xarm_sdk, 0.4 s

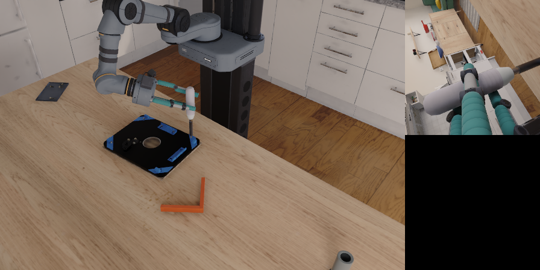R 401 249 946, -61 74 -28, 54 13 -83, 45. Base. Camera 1131 963 1651, -57 -52 -64, -67 74 0
arm.set_servo_cartesian([401.3, 248.7, 945.8, -108.5, -28.6, 48.9])
arm.set_gripper_position(296)
base.move(0.0, 0.0, 0.0)

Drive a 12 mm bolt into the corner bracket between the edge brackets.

arm.set_servo_cartesian([401.4, 250.6, 938.0, -108.2, -28.8, 48.7])
arm.set_gripper_position(201)
base.move(0.0, 0.1, 0.0)
